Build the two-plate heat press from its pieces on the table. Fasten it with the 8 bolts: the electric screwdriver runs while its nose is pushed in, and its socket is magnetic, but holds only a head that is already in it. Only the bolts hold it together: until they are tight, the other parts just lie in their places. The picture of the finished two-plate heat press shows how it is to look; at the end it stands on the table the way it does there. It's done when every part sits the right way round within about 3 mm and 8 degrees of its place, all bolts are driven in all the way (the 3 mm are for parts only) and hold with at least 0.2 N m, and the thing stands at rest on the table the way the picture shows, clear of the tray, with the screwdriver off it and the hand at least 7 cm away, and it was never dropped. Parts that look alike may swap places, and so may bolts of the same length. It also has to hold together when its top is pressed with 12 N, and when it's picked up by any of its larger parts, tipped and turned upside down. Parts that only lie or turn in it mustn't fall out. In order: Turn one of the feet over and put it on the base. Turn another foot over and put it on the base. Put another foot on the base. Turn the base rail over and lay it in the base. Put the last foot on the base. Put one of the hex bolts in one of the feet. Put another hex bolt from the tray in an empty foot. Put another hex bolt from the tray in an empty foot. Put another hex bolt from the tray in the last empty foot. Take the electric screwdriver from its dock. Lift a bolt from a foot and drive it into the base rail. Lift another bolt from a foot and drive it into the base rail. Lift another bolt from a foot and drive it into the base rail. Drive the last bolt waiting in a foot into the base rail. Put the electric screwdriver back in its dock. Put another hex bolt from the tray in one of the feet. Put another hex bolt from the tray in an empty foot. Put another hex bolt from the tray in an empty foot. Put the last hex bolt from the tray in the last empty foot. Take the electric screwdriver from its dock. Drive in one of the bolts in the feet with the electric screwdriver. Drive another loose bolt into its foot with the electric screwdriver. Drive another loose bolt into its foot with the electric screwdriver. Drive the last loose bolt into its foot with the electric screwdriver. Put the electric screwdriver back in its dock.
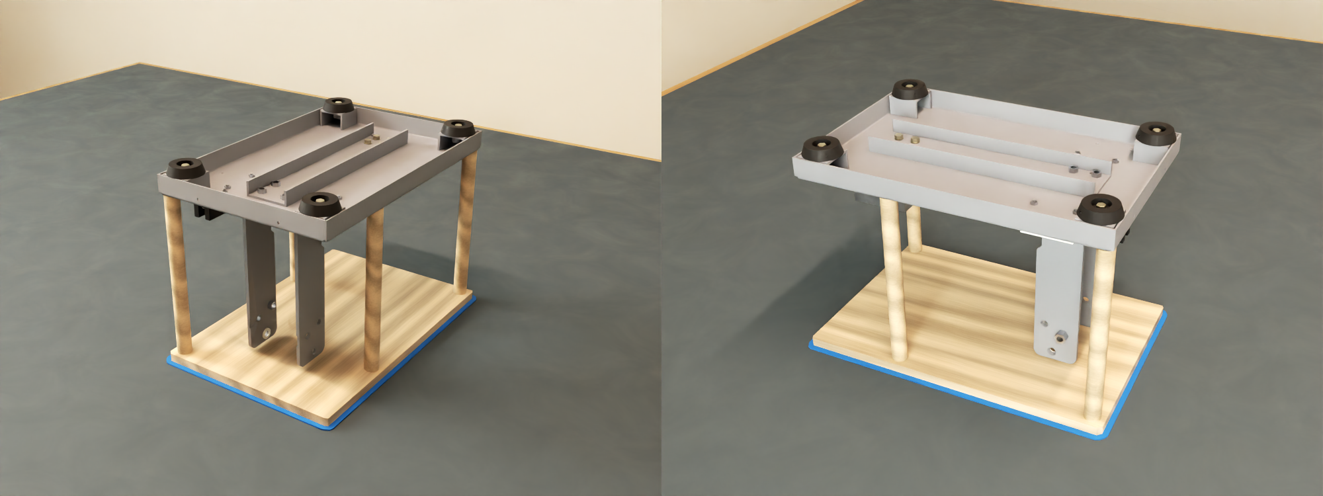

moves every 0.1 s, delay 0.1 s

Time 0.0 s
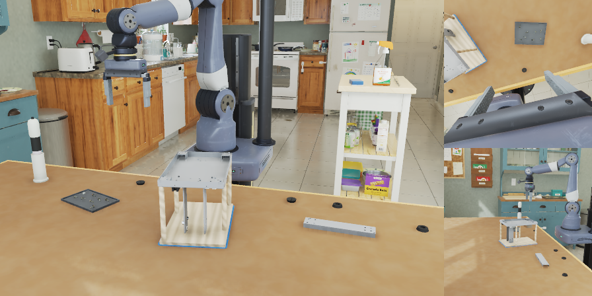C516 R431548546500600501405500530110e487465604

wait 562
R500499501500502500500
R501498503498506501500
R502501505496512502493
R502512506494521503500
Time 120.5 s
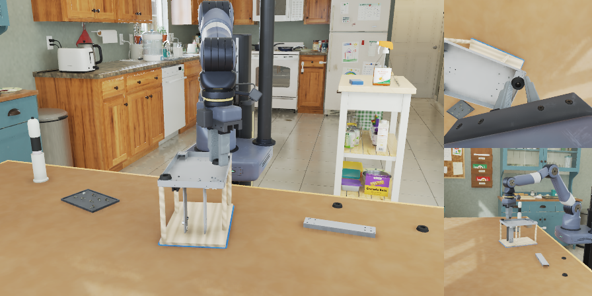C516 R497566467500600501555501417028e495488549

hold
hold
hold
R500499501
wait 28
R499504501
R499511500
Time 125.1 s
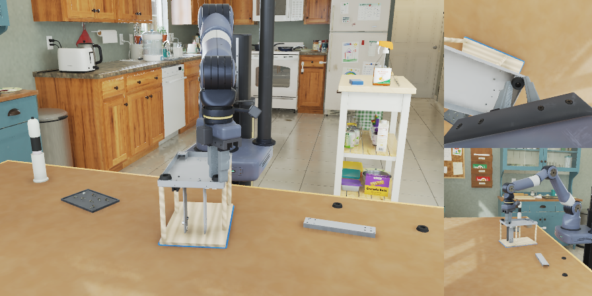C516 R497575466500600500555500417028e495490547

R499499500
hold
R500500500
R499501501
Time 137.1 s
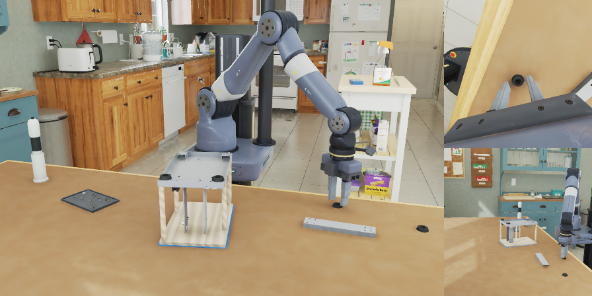C516 R581615518499600500548501412038e540494561

R499504501
R499502501
R500502500
R500501500500500500463
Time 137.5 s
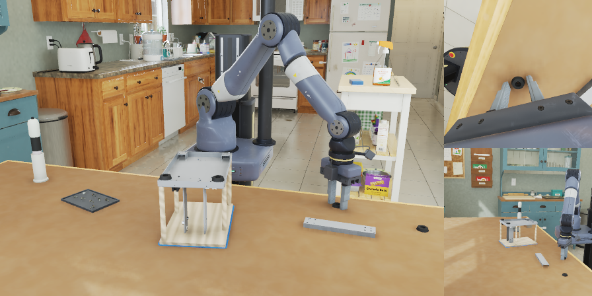C516 R581616518500600500548500412037e540495560

hold
R499501501
hold
hold
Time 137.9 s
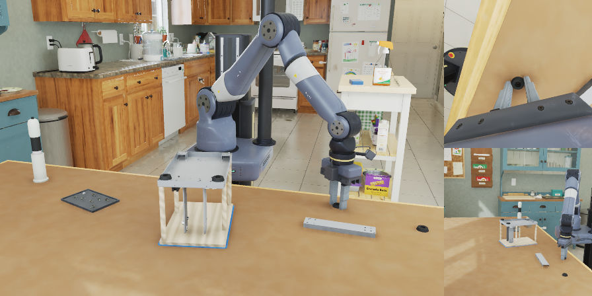C516 R581616518500600500547500412028e541495560

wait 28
R499499502
R498489502500501500500
R496477501500503500500
R484469499500509500500
R470467498500514500500
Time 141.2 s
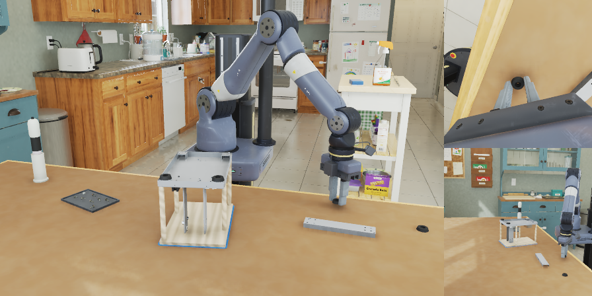C516 R580609518500600500544500410028e536490563

R460469499500518500500
R457472500500521500500
R455473499500523501500
R453473499501524501500
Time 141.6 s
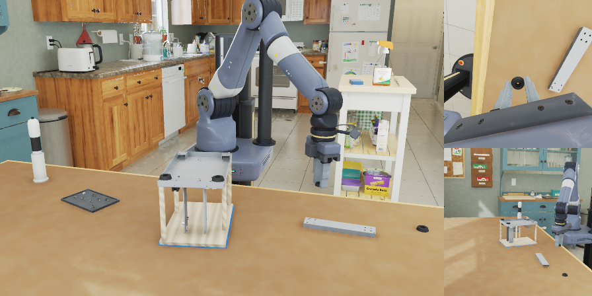C516 R563596518500600500517500401028e523480569

R453475499501524500500
R453476499500524500500
R452475499500525501500
R453475499500525501500
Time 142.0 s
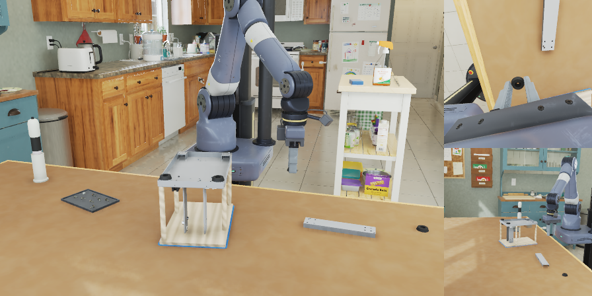C516 R542585517500600500480500402028e510473576

R454475498500525501500
R454475499500523501500
R453474499500522500500
R454476499500521500500
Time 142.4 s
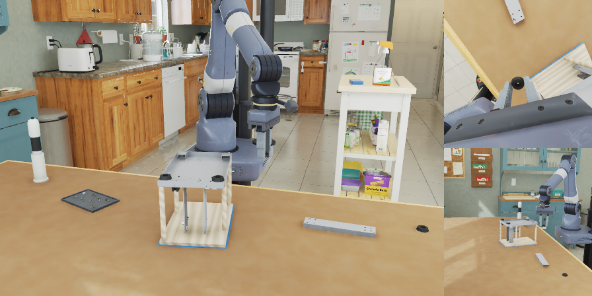C516 R520573516500600500443500418028e500468585

R459480499500518501500
R465484499500514501500
R473490499500510501500
R482496499500506500500
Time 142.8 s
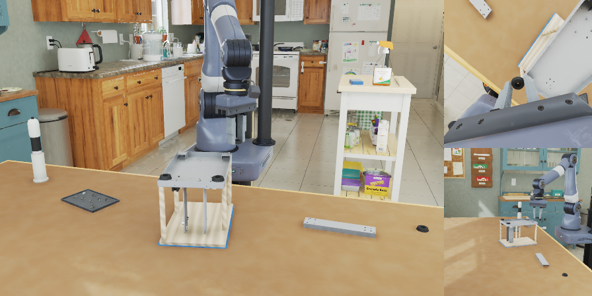C516 R506567516500600500427500432028e496467590

R490499500
R495499500
hold
R499500501
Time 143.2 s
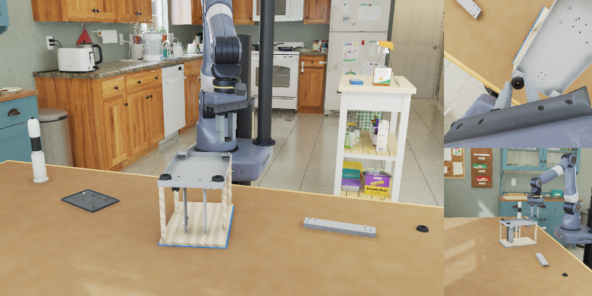C516 R502566516500600500425500434028e495467590

hold
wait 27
R499503500
R500510499
R500515500500500501500
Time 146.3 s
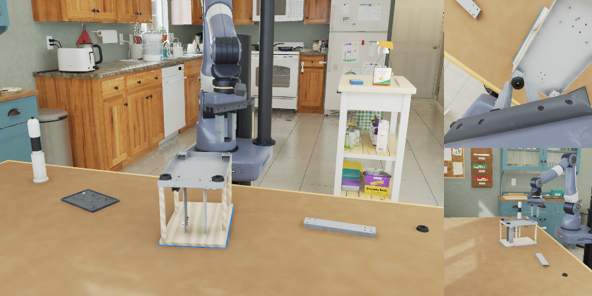C516 R502567516500600500425500434028e495467588

R500515501
R500513501
R500509501
R499505500
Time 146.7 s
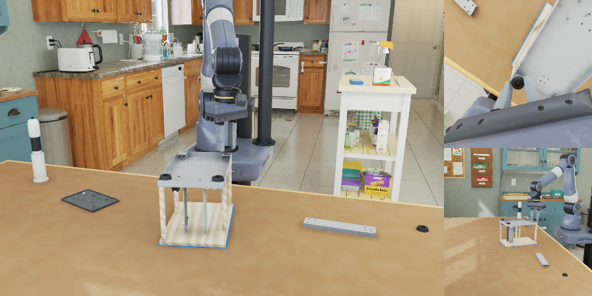C516 R502574516499600501425500434028e496468585

R499503500
hold
R500500501
hold
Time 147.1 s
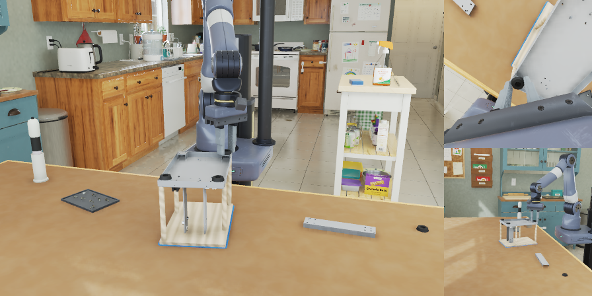C516 R502575515499600500425500434028e496468585

R500500502
R499500502
R498500500
hold
R500500499
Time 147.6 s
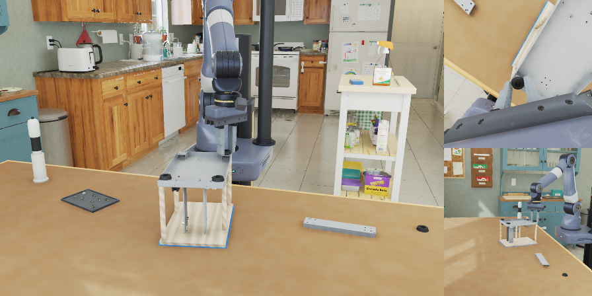C516 R502575516499600501425500434028e496468585

R500501500
hold
R500502501
hold
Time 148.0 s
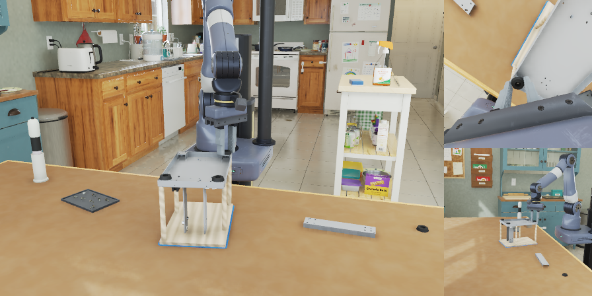C516 R502575516499600500425500434028e496468585

hold
hold
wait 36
R499500500500500500514
R499500500500500500510
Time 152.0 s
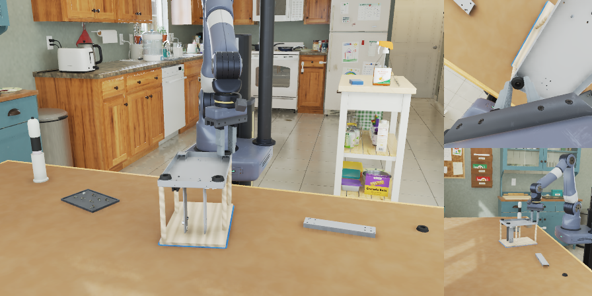C516 R502576516499600500425500434033e496468584

hold
R500500501
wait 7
R500497501
R500491501e500490501
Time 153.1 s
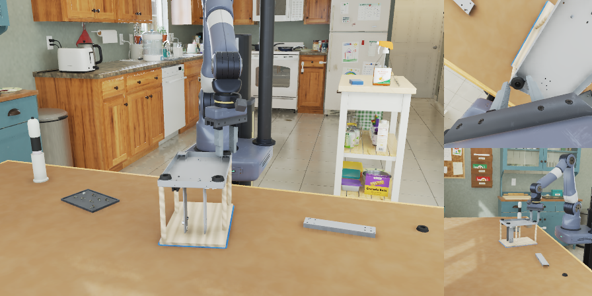C516 R502575516499600501425500434038e496468585

R499482500e500481499
R499476500e500474499
R499474501e500472499
R500473501e500471500
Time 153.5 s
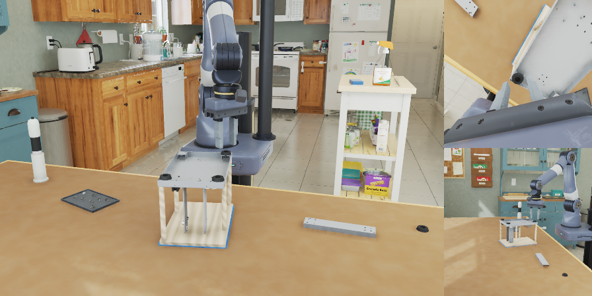C516 R502566516499600501425500434038e496459585

R500476500e500473498
R499483500e500479497
R499491501
hold
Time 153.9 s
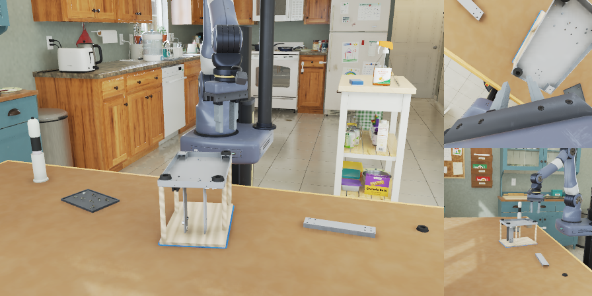C516 R502558516499600500425500434038e496451584

hold
hold
hold
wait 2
B500504500
